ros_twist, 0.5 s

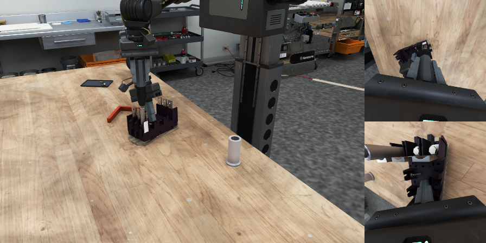R 571 69 60, -1 37 -93, 34 -87 -35, 0. L 635 113 238, 1 0 -100, 92 -39 1, 29. Base. Camera 1113 913 540, -56 -70 -44, -78 63 -1

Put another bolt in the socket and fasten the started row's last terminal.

right_twist: {linear: {x: 0.000, y: 0.000, z: 0.000}, angular: {x: 0.00, y: 0.00, z: 0.00}}
right_gripper: {position: 0.000}
left_twist: {linear: {x: 0.000, y: 0.000, z: -0.003}, angular: {x: 0.00, y: 0.00, z: 0.00}}
left_gripper: {position: 0.000}
cmd_vel: {linear: {x: 0.000, y: 0.000}, angular: {z: 0.000}}
